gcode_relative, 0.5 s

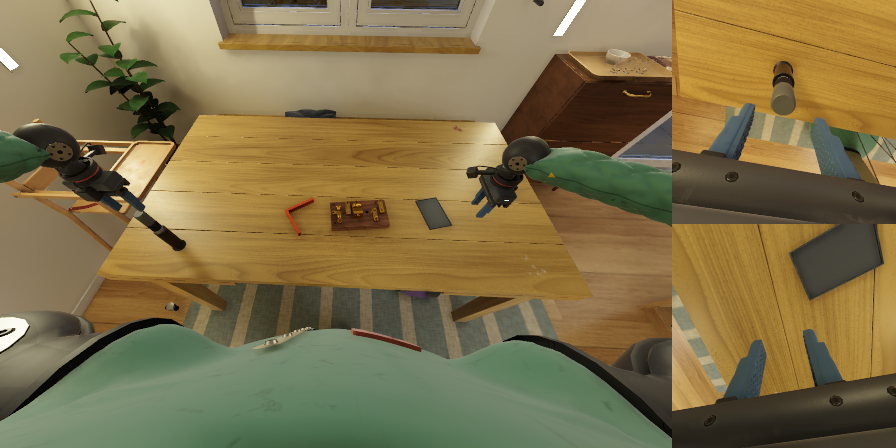R 578 -432 190, 0 0 -100, 100 0 0, 40. L 491 618 251, 1 -1 -100, 0 -100 1, 60. Camera 127 4 764, 54 2 -84, 4 -100 0

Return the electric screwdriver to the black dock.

T1 G91 G1 X0.0 Y0.1 Z0.0
T2 G91 G1 X0.2 Y-0.4 Z4.1
